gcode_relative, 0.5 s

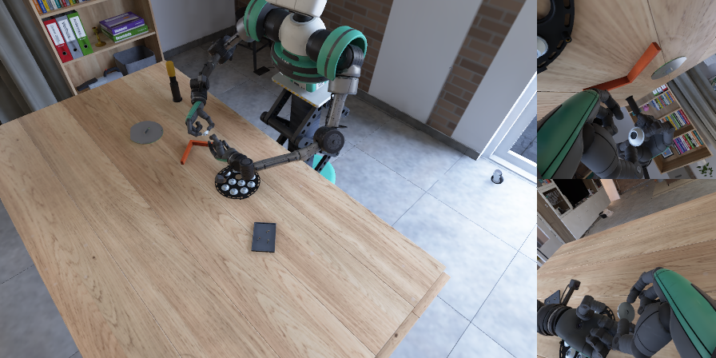R 509 -46 889, 1 86 -50, 100 -5 -7, 14, tips 17 27 107, 18 67 108, 7 45 65, -10 42 57, -22 41 52. L 508 -30 881, 0 -87 50, 9 50 86, 27, tips 17 -18 107, 16 -76 107, 6 -44 74, -10 -41 66, -21 -39 60. Base. Camera 1023 848 1774, -46 -48 -75, -73 68 1

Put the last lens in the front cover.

T1 G91 G1 X0.0 Y0.0 Z0.0 A0.0 B0.0 C0.0 S0.0
T2 G91 G1 X-0.2 Y-7.8 Z4.1
